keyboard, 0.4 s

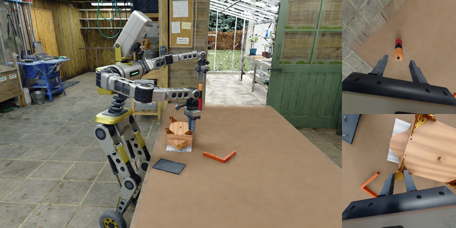R 118 521 1262, 0 100 0, -39 0 92, 27. L 256 375 1989, 0 100 0, 59 0 -81, 58. Base. Camera 646, 0 32 95, 100 0 0

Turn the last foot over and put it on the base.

R> f4 s1 x27
